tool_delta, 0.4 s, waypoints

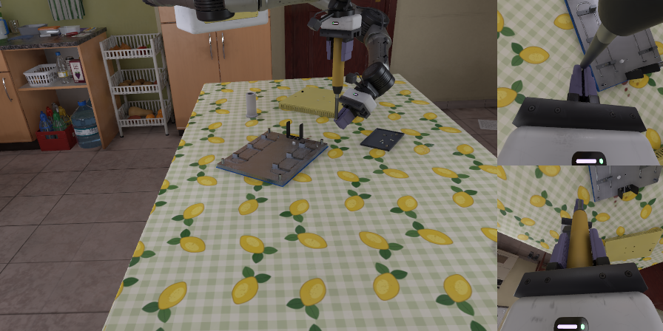R 233 258 1108, 0 100 0, -75 0 66, 31. L 249 460 1116, -69 63 -37, -48 0 88, 2. Base. Camera 571, -3 47 88, 100 6 0

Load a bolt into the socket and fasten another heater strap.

R500499500500500475469 L501500499500500500499
